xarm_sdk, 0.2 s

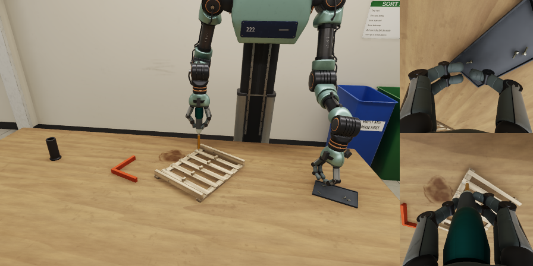R 273 -273 151, 2 -2 -100, -4 100 -2, 21, tips 0 -20 145, 12 19 146, -12 17 146. L 450 229 25, 0 -12 -99, 92 39 -5, 9, tips 0 13 129, 12 -12 131, -12 -12 130. Base. Camera 1306 -138 605, -90 -11 -43, -13 99 1
right.set_servo_cartesian([272.6, -272.8, 151.0, -179.1, 0.9, -177.9])
right.set_gripper_position(140)
right.move_thumb(0.0, -19.5, 145.5)
right.move_index(11.5, 19.3, 146.4)
right.move_middle(-11.5, 17.4, 146.2)
left.set_servo_cartesian([450.5, 229.4, 25.3, -177.3, 6.1, 113.5])
left.set_gripper_position(58)
left.move_thumb(0.0, 13.5, 129.3)
left.move_index(11.5, -12.4, 130.5)
left.move_middle(-11.5, -12.1, 130.3)
base.move(0.0, 0.0, 0.0)

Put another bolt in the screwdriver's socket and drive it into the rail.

right.set_servo_cartesian([269.5, -272.9, 150.7, -179.1, 0.9, -177.9])
right.set_gripper_position(40)
right.move_thumb(0.0, 3.3, 134.9)
right.move_index(11.5, -0.6, 137.6)
right.move_middle(-11.5, 1.2, 139.4)
left.set_servo_cartesian([450.3, 229.3, 22.0, -177.2, 6.0, 112.2])
left.set_gripper_position(61)
left.move_index(11.5, -12.4, 130.6)
left.move_middle(-11.5, -12.1, 130.1)
base.move(0.0, -0.1, 0.0)
